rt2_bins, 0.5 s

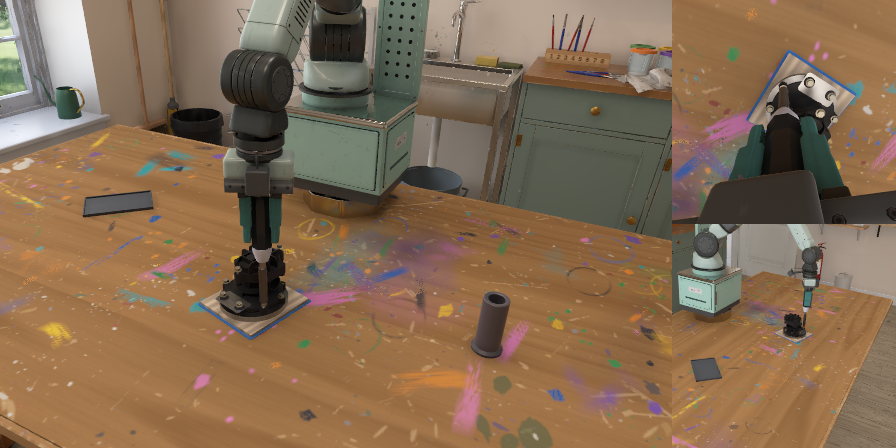R 479 79 164, 2 0 -100, 46 -89 1, 30. Camera 1057 463 545, -80 -37 -47, -43 90 3

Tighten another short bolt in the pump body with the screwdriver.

0 128 128 123 128 128 128 255
